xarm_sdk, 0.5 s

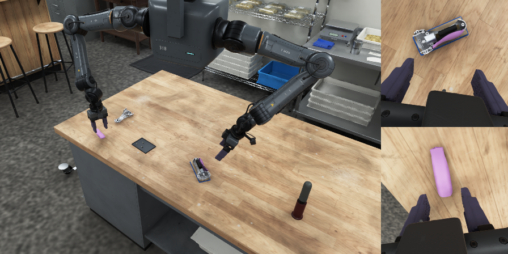R 195 -431 63, 0 0 -100, -89 46 0, 52. L 171 268 146, 7 -46 -89, -99 -15 0, 94. Base. Camera 1221 581 1077, -73 -33 -59, -42 91 2
right.set_servo_cartesian([194.8, -430.9, 63.0, -179.9, 0.0, -117.1])
right.set_gripper_position(471)
left.set_servo_cartesian([170.9, 268.0, 146.2, 179.8, -27.6, -81.0])
left.set_gripper_position(850)
base.move(0.0, 0.0, 0.0)

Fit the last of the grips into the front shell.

right.set_servo_cartesian([194.8, -430.9, 57.0, -179.9, 0.0, -117.1])
left.set_servo_cartesian([171.0, 268.1, 146.3, 179.8, -27.6, -81.0])
base.move(0.2, 0.0, 0.0)
